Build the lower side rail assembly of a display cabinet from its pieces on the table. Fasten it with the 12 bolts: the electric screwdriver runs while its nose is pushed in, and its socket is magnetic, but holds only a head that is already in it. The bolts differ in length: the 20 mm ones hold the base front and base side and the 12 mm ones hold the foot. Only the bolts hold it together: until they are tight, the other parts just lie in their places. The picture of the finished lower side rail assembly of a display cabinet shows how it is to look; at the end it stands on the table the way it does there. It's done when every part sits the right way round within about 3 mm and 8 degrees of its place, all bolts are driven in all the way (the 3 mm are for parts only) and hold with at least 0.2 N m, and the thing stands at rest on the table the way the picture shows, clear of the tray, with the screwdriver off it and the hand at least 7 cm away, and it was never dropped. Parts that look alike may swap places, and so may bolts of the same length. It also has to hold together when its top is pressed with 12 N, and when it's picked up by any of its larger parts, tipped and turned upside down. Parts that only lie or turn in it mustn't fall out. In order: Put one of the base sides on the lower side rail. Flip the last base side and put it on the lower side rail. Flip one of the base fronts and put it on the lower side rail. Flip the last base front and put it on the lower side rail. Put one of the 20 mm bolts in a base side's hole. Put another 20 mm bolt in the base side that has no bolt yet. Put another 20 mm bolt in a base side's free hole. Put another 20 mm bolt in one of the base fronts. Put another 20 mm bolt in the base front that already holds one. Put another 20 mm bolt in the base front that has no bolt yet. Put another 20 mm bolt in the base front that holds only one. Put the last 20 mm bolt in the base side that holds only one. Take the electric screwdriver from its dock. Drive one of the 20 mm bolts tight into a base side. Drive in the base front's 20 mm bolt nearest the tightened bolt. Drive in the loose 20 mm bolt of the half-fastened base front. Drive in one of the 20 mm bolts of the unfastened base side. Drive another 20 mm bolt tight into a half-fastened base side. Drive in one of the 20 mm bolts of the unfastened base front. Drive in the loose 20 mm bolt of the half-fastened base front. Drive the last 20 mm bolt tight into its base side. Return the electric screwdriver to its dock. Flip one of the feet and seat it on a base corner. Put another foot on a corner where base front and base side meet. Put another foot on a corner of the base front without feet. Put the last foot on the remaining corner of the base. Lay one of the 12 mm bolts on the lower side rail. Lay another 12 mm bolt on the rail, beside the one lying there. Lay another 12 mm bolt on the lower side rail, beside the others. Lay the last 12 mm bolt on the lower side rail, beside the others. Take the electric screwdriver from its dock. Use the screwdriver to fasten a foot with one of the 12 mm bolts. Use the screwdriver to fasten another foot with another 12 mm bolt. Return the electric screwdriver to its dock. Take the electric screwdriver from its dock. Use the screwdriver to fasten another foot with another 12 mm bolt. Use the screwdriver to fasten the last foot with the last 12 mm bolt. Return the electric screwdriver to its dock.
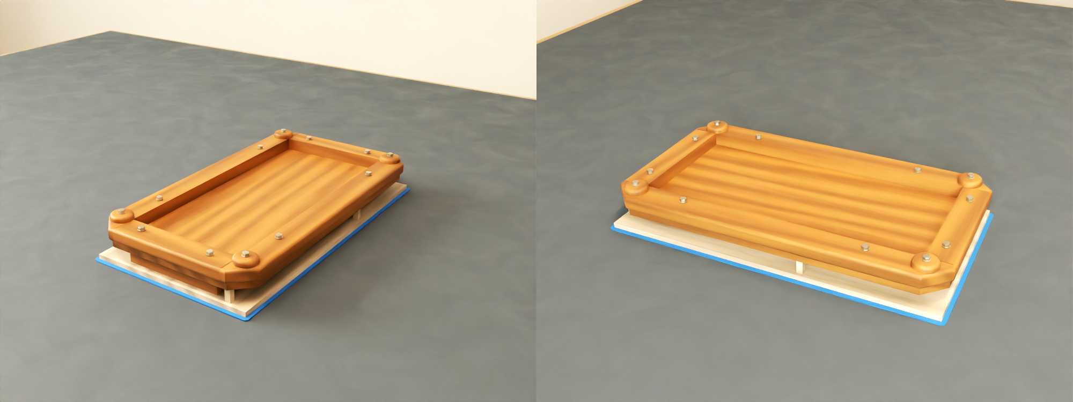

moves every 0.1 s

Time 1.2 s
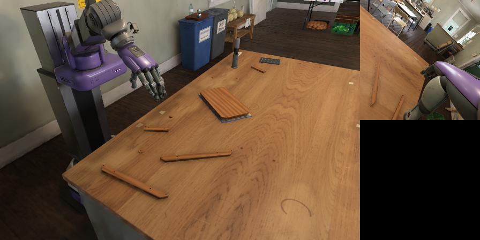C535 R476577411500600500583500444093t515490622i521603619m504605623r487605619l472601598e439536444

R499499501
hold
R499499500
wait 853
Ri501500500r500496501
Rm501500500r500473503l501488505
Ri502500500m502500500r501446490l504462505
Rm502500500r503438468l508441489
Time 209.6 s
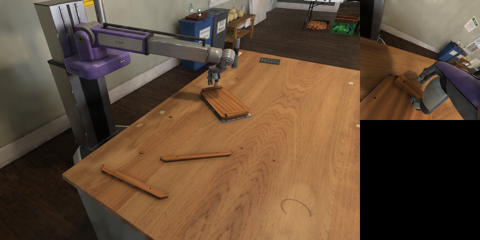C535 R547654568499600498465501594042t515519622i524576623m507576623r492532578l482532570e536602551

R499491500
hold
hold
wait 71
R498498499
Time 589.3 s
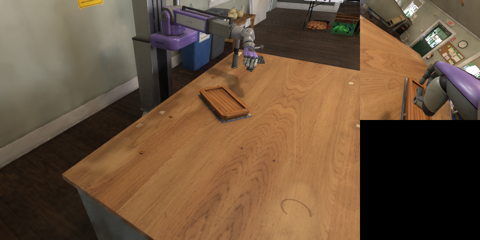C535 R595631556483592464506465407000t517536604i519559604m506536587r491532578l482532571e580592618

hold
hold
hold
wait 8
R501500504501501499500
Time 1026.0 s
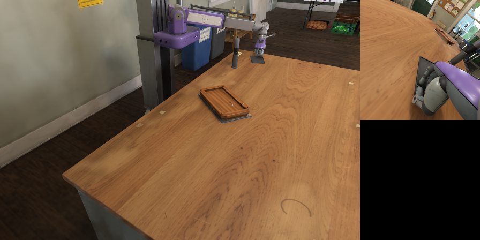C535 R661668711509599496457500410000t518536604i519560604m506537586r492531578l482532570e640614737

R499499500500511500500
R499499499500514500500
R499499499500514500500
R499499499500513500500
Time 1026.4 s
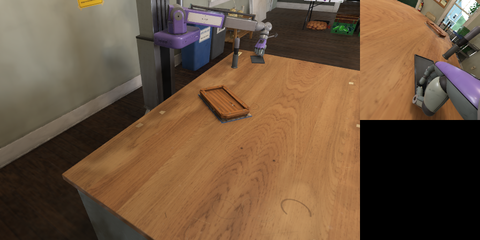C535 R661668711508599494441500419000t518536604i519560604m506537586r492531578l482532570e645614736

R499499500500511500500
hold
hold
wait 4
R499500499
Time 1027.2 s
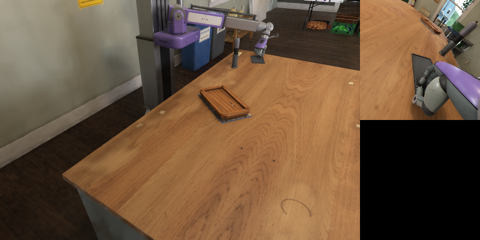C535 R661668711508599493435500424000t518536604i519560604m506537586r492531578l482532570e648614735

R497501498
R496503497500499500500
R497504498
R498505499
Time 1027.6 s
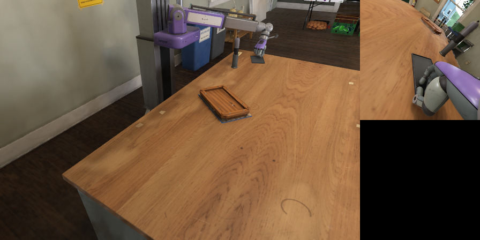C535 R660669711508599493436500423000t518537603i519560604m506537586r492531578l482532570e647615735

hold
R499503499t500499503
R499502498t500498503
Rt500498504
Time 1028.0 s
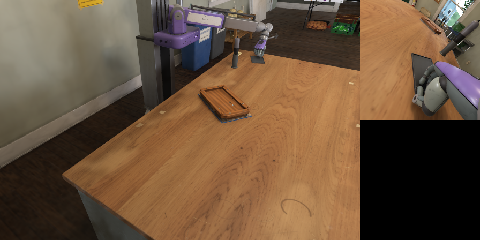C535 R660669711508599494436500423000t518537602i519560604m506537586r492531578l482532570e647615735

R498502497
hold
R499502498t500498504
Rt500498503
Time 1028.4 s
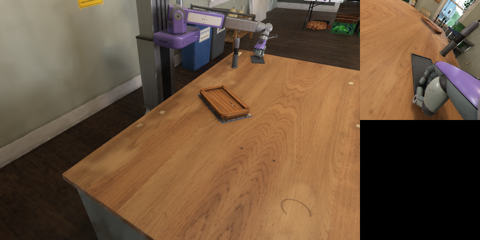C535 R660669710508599494436500423000t517537604i519560604m506537586r492531578l482532570e646615734

R500501499
Rt500500501i500498499
Rt500501499r500500499
Rt501504498i500496498m500499497r500499497l501500498
